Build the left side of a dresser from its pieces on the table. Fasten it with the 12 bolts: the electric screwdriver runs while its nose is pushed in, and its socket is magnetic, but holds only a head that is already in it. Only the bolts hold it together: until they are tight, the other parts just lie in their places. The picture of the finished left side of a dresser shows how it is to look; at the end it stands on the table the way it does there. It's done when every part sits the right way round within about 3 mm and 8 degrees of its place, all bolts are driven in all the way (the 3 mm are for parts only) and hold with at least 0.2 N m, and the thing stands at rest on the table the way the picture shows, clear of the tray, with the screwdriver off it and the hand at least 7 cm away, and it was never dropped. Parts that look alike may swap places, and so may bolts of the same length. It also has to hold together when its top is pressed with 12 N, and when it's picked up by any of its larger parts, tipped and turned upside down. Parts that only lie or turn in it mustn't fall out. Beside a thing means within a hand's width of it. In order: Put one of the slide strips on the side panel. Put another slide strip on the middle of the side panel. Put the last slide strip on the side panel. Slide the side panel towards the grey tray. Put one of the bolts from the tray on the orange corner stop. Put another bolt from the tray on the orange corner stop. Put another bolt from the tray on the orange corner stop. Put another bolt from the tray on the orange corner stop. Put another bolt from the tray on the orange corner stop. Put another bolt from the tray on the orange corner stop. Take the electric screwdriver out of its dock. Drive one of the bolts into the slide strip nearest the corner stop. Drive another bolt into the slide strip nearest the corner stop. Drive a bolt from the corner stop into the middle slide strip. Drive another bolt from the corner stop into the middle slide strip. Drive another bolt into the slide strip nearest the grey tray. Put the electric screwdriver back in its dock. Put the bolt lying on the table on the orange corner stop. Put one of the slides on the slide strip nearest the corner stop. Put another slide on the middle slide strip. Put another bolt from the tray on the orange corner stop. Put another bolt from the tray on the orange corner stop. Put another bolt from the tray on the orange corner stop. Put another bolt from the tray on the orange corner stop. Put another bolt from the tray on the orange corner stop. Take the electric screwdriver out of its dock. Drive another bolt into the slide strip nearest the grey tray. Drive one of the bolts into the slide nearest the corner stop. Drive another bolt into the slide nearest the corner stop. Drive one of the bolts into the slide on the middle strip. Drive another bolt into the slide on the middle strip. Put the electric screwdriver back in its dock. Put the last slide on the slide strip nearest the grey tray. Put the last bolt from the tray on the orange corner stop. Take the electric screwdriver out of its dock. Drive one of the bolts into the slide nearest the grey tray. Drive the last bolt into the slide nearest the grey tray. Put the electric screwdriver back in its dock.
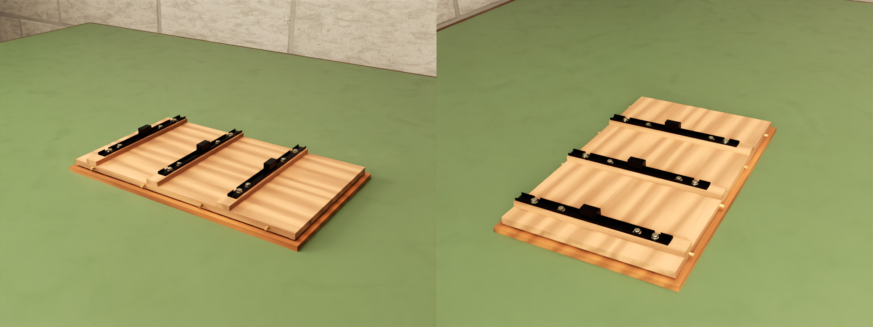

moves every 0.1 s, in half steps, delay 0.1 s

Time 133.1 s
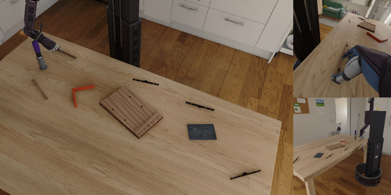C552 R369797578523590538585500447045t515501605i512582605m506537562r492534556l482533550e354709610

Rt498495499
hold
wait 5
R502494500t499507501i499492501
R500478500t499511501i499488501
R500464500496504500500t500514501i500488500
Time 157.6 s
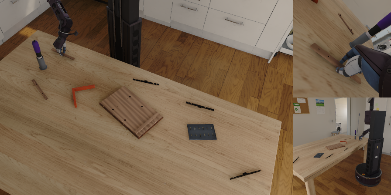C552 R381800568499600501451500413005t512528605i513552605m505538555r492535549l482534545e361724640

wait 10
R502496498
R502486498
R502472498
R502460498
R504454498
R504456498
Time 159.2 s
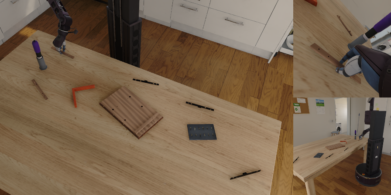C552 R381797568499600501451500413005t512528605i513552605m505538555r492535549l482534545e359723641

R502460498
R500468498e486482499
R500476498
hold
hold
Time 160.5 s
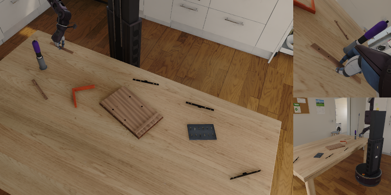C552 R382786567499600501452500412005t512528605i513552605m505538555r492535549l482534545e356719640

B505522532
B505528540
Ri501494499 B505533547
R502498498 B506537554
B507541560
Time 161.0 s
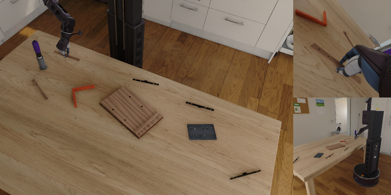C552 R395787548499600501463501407005t512528604i513553605m505538555r492535549l482534545e361719617

Ri501493498 B508546567
B508549572
B508552576
B508555580
B509557583
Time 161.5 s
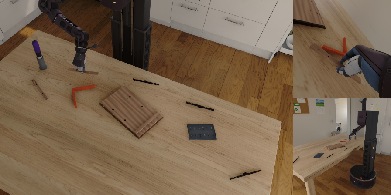C552 R427787515499600501487501401005t512528604i513553605m505538555r492535549l482534545e377719574

B509558586
B509560588
B508560587
B508560587
B508558585
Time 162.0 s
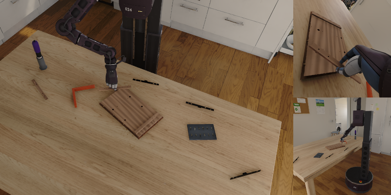C552 R478787486499600501518501402005t512528604i513552605m505538555r492535549l482534545e413719527

B509558585
B509556581
B508553576
B508551574
B507547569
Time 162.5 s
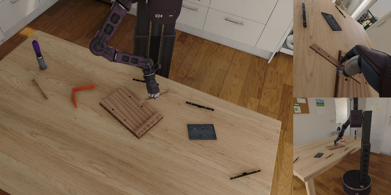C552 R534787475498600500546501411005t512528604i513552605m505538555r492535549l482534545e459719495

B507543563
Rt502507498 B507538556
B506534549
B505529543
B504523534
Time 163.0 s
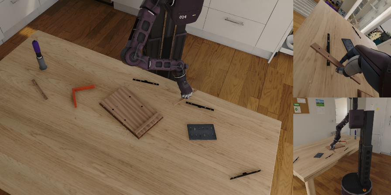C552 R576786477498600500564501424005t513528604i513552605m505538555r492535549l482534545e498719480

Rt500507498 B504518527
B503512518
B502507510
hold
hold
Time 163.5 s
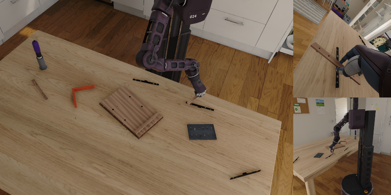C552 R592786481498600500571501429005t513528604i513552605m505538555r492535549l482534545e514719477

hold
hold
hold
hold
hold
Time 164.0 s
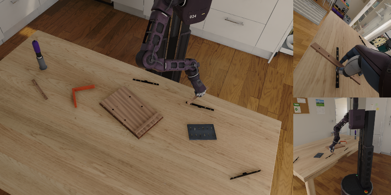C552 R592786481498600500571501429005t513528604i513552605m505538555r492535549l482534545e514719477

Rt500506498
hold
hold
hold
hold
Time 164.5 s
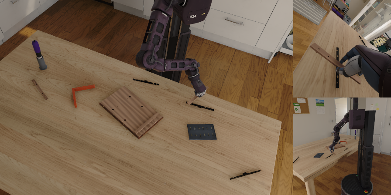C552 R592786481498600500571501429005t513527604i513552605m505538555r492535549l482534545e514719477

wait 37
R500500500
R482500497500498500500
R461502491500494500500
R435502485500488500500
R417502478500486500500
R408500473500482500500
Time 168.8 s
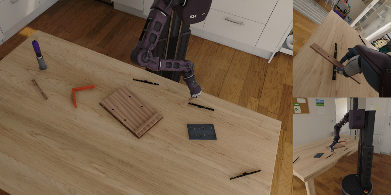C552 R583787479498600500574501433005t513527604i513552605m505538555r492535549l482534545e508716477

R406500475500480500500e423440510
R406500473498478498500
R406500473498476498500
R404502473500472500500
R404502473500468500500
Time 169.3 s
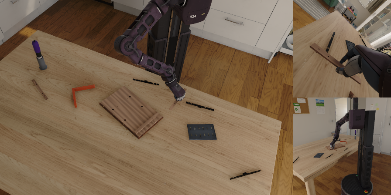C552 R560787472500600498585499448005t513527604i513552605m505538555r492535549l482534545e489702481

R404502471500464500500
R402502471500460498500
R402500471500456498500
R402500473500450498500t501506499
R408500475500444498500e494482502
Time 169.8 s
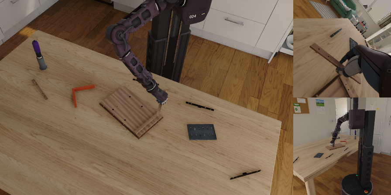C552 R535787465501600498598498478005t513528604i513552605m505538555r492535549l482534545e480690485

R413500479500440498500
R423500484502440500500
R433500485502440498500
R447500486502440498500
R455500487502438498500
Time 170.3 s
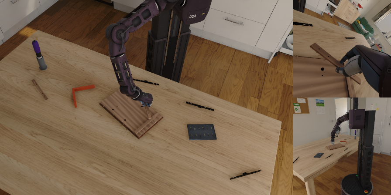C552 R517788461503600499597497522005t513527605i513552605m505538555r492535549l482534545e480688484

R465500487502438500500
R471500490502440500500
R475500490500440498500
R479500492502438498500
R484500495502438498500
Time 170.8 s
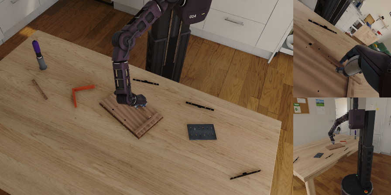C552 R506788457505600502571495570005t513527605i513552605m505538555r492535549l482534545e487693478

R488500497502438500500
R490500497502440500500
R492498497502440500500
R494498498502440500500e534500478
R496498500502438500500
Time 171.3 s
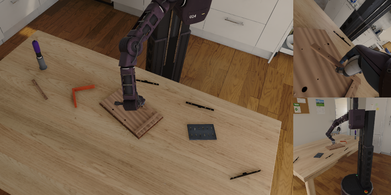C552 R503788456504600507527493596005t513528605i513552605m505538555r492535549l482534545e496696473

R498498500502438500500
R500500500502440502500
R500500500502440502500
R502498500502440502500t500506498
R502498502502440500500
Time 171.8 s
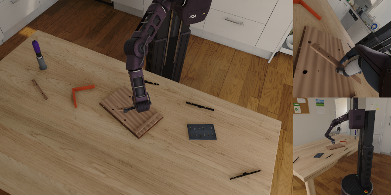C552 R502788456499600509476491597005t513528605i513552605m505538555r492535549l482534545e501695469

R502498502502440500500
R502500502502444502500
R502502502502450502500
R504514502502460502500
R504528502500470500500
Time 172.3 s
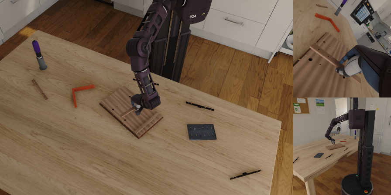C552 R502788455494599509435489576005t513528604i513552605m505538555r492535549l482534545e504693467

R502536504500484502500
R500534502
R502522502
hold
hold
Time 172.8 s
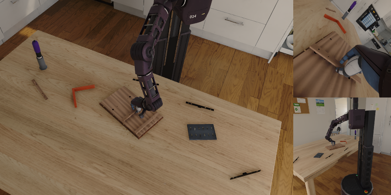C552 R502795455492599509428488569005t513528604i513552605m505538555r492535549l482534545e509698467

hold
R500498502
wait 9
Rt501506499
hold
hold
Rt501506498
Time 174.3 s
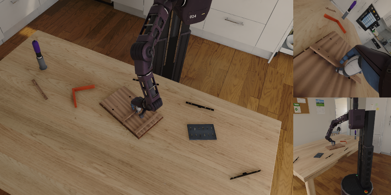C552 R502795455492599509428488569005t513528605i513552605m505538555r492535549l482534545e509698467

hold
hold
hold
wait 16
R500502500
R500506500498498502500
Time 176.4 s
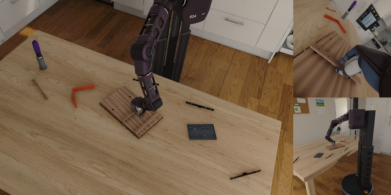C552 R502795455492599509428488569005t513528604i513552605m505538555r492535549l482534545e509698467

R500508500
R500508502498498502500
R500506502
Rt500506499
hold
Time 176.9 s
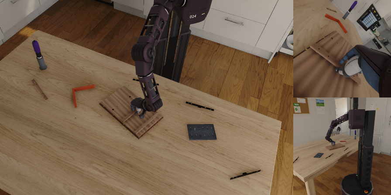C552 R502797455491599508428488568005t513528604i513552605m505538555r492535549l482534545e510699467

Ri501493498
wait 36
R502502502
R502504500
hold
hold
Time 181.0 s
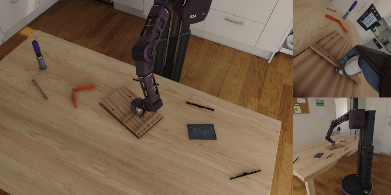C552 R502797455491599507428489568004t513528605i513552605m505538555r492535549l482534545e510700467

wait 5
Rt500504499i501494498
Rt500501499i500498499
Rt500499500i500501500
Rt500497500i500503500
Rt500494500i500504500
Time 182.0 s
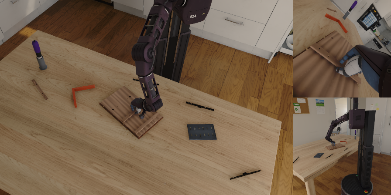C552 R502797455491599507428489568005t513528604i513554605m505538555r492535549l482534545e510700467

Rt500490501i500506500m500499503r500499502l500500501
Rt500489501m500500505r500498503
Rt500489501i500501500m500500505r500499505l500499504
R500504502t500494500m500500505r500500505l500499504
Rm500499503l500499504
